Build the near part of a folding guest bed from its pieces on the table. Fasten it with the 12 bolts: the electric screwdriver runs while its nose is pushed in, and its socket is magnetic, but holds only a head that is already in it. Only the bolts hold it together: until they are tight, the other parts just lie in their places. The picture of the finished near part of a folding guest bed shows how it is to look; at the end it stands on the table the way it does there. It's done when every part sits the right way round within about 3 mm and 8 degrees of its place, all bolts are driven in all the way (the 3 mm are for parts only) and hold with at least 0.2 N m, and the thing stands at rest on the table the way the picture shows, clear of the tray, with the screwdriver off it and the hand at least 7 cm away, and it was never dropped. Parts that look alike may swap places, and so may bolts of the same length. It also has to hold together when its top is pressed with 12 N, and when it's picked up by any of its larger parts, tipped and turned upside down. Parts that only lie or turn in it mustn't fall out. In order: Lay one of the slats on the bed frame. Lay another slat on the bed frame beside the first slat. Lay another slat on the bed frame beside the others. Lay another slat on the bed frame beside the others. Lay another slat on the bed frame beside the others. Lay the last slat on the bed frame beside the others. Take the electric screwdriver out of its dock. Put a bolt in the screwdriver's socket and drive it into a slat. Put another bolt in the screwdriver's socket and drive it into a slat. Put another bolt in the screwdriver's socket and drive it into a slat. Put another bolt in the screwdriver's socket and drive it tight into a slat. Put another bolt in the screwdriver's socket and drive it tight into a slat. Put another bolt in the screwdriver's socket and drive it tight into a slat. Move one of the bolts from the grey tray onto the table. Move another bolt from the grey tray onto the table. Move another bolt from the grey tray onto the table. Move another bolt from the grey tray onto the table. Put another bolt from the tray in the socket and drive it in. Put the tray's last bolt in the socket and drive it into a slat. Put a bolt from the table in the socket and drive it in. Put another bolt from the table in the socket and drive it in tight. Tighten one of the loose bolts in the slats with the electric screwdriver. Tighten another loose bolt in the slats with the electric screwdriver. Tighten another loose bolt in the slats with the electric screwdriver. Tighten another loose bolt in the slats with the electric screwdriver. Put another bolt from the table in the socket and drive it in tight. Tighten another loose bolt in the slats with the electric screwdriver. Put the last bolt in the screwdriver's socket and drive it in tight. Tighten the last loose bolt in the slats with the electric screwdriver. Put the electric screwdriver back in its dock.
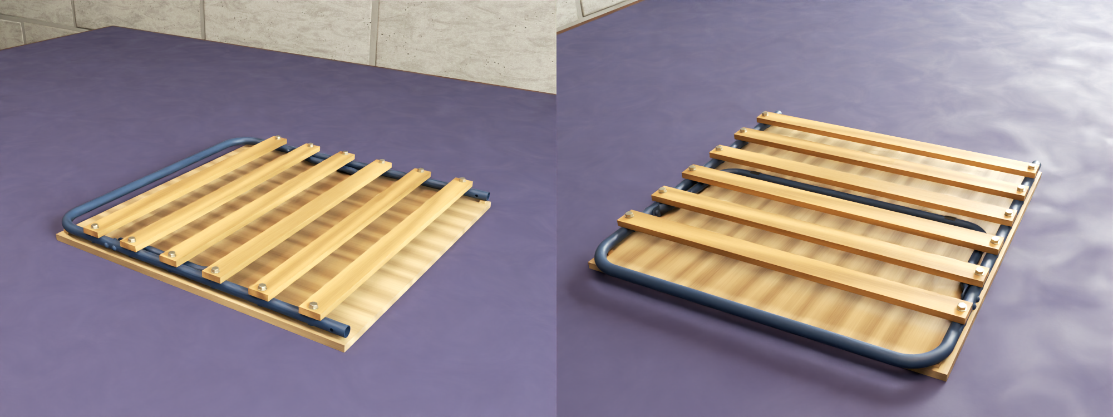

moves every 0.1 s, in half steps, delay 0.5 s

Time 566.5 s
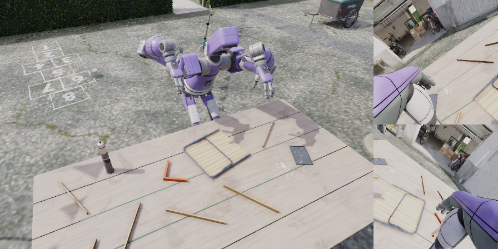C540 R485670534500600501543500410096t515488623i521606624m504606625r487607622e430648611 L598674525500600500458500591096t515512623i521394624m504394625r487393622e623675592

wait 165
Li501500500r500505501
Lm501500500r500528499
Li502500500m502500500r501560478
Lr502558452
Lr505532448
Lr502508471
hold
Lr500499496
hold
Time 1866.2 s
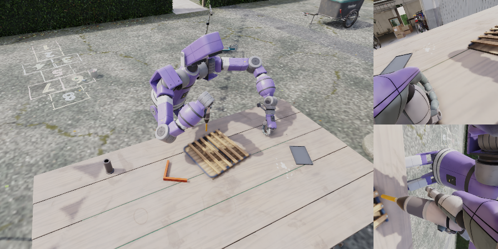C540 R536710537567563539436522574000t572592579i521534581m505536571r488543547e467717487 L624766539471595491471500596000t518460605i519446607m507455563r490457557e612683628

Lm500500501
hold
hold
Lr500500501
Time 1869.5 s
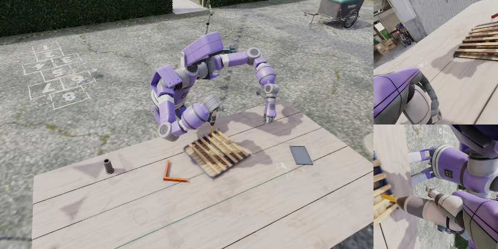C540 R546703517570563535443518580000t572592579i521534581m505536571r488543547e474709484 L622745546493600498505502600000t518460605i519446607m507456568r490458560e610672638

R589500455508526503500 L474500501480550472500
R595502472507528501500 L474504497478550473500
R599506489507530501500 L473506491475552474500
R596512510507528501500 L473510486472550478500
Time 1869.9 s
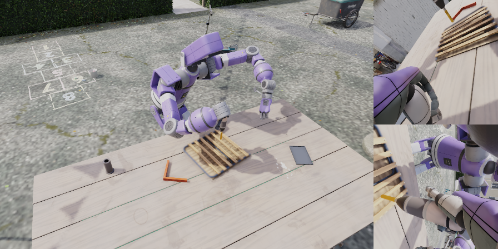C540 R561700500573562529454513588000t572592579i521534581m505536571r488543547e484702484 L618742549517598491542501591000t518460605i519446607m507456568r490458560e609673644

R591520528508526498500 L474512482471550481500
R582530543508524498500i500499493 L471514476469552482500
R563536548505518497500 L472516469466552485500
R545538547502514499500 L469522464464552489500
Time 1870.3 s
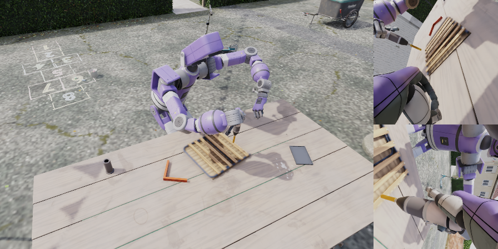C540 R581701491576561520470506595000t572592579i521534581m505536571r488543547e497698488 L613742548530590467573501569000t518460606i519446607m507456568r490458560e608678649

R530536544502508499500 L470528456464552490500
R519532535 L471536452465550492500
R512526530 L472542447467544496500
R508518525 L475548448473534499500
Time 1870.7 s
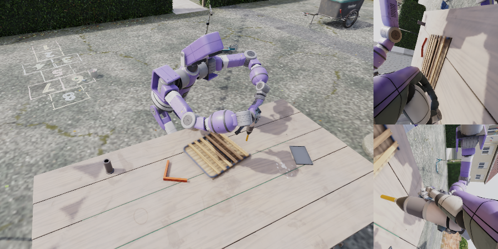C540 R599706497579560510487500599000t572592579i521534581m505536571r488543547e505702493 L607744543524576439593501538000t518460606i519446607m507456568r490458560e608686648

R504512518 L480550450482524500500e495544429
R502506508501500502500 L485546454490514498500
L492536460495506498500
R498496501 L495528471
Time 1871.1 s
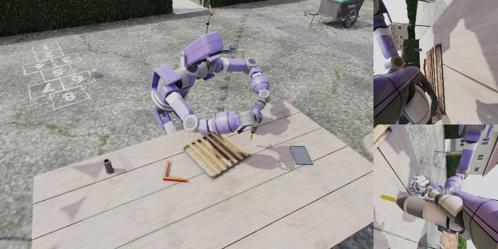C540 R605714505580559507492499600000t572592579i521534581m505536571r488543547e506708496 L600750532500556417600501501000t518460606i519446607m507456568r490458560e609698636

L498522481
L498516487
L499512494
hold
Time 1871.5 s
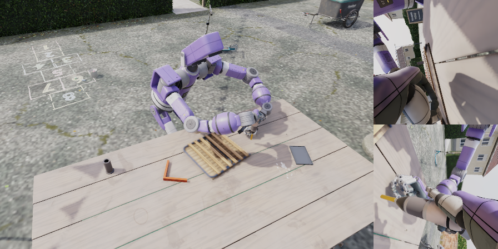C540 R606716507580559507492499600000t572592579i521534581m505536571r488543547e506710497 L595759522487546412599500485000t518460606i519446607m507456568r490458560e608707623

hold
hold
hold
hold
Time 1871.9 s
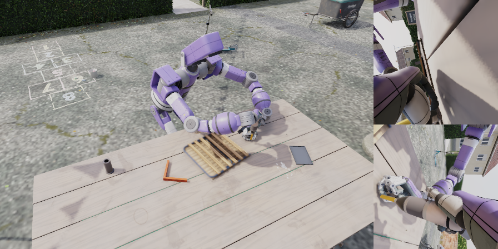C540 R606716508580559507492499600000t572592579i521534581m505536571r488543547e506710497 L595763518487545412599500485000t518460606i519446607m507456568r490458560e607709619

L500500500
hold
L500502500
hold
L500502500
L499502498
L499504498
L500504500
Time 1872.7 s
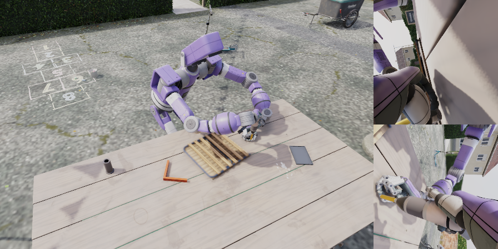C540 R606716508580559507492499600000t572592579i521534581m505536571r488543547e506710497 L595764518487546412599500485000t518460606i519446607m507456568r490458560e607709619

L500500500
hold
hold
hold
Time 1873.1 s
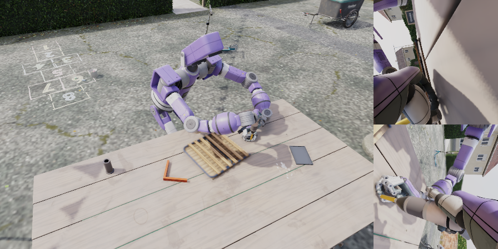C540 R606716508580559507492499600000t572592579i521534581m505536571r488543547e506710497 L595764517487546412599500485000t518460605i519446607m507456568r490458560e607710618

hold
hold
hold
hold
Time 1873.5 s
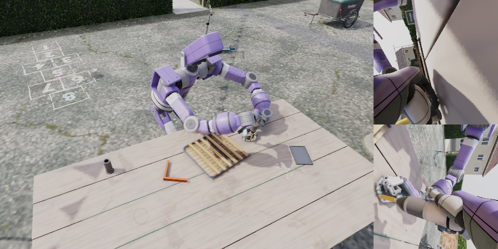C540 R606716508580559507492499600000t572592579i521534581m505536571r488543547e506710497 L595764517487546412599500485000t518460605i519446607m507456568r490458560e607710618

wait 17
R496502502
R494508505
R493512508 L500502500
R493514508 L500504500
R494512505 Lt501499500
R495510504
R497508504
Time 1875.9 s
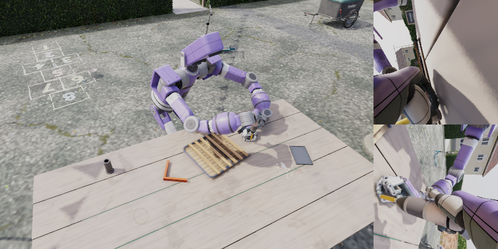C540 R606716508580559507492499600000t572592579i521534581m505536571r488543547e505711497 L595764517487546412599500485000t518460606i519446607m507456568r490458560e607710618

R499506503 L498502501
R501502502
R501500502
R500500500
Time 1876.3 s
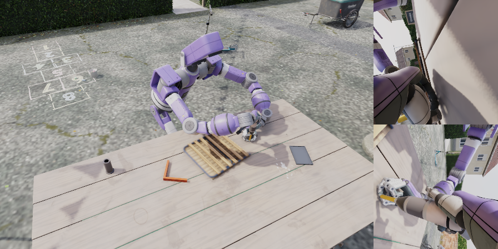C540 R604719509580559507492499600000t572592579i521534581m505536571r488543547e504713497 L595764517487546412599500485000t518459605i519446607m507456568r490458560e606710618

R500502500
hold
R498502501
hold
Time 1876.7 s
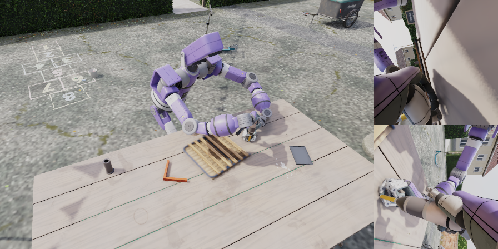C540 R604721510580559507492499600000t572592579i521534581m505536571r488543547e504714497 L595764517487546412599500485000t518460606i519446607m507456568r490458560e607710618

R500500500
hold
hold
hold
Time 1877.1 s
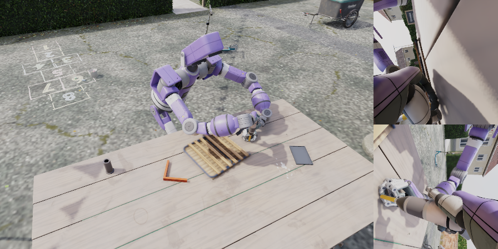C540 R604721510580559507492499600000t572592579i521534581m505536571r488543547e504714498 L595764518487546412599500485000t518460606i519446607m507456568r490458560e607710618

hold
hold
Lt501496498i501503498m500500499r500500499
Li501504498m500499498r500500498
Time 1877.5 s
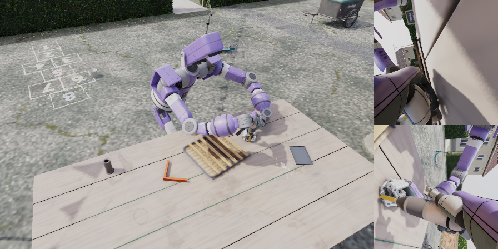C540 R604722510580559507492499600000t572592579i521534581m505536571r488543547e504714498 L595764518487546412599500485000t518460606i519446607m507456568r490458560e607710618

L501502502t501495498m500500497r500499497
Lm500500497
Lm500500497r500499498
L500504500i501505497m500499498
Lr500500499
R500500500
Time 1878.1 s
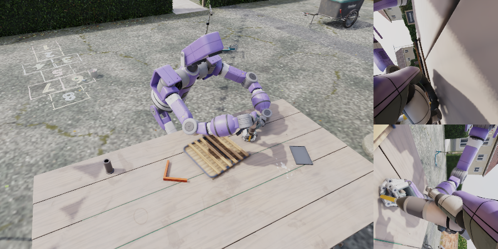C540 R604722510580559507492499600000t572592579i521534581m505536571r488543547e504714498 L595764517487546412599500485000t518459606i519447607m507456566r490458558e607710618

R501502502 Lr500500499
R501506502
R501508502
hold
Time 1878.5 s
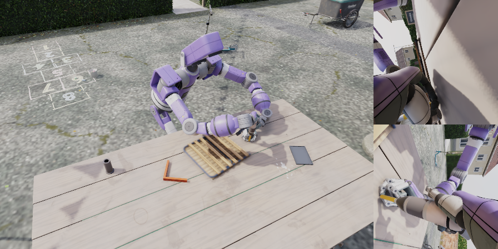C540 R604722510580559507492499600000t572592579i521534581m505536571r488543547e504714498 L595764518487546412599500485000t518459606i519446607m507455563r490457557e607710618

R501508502
hold
hold
hold
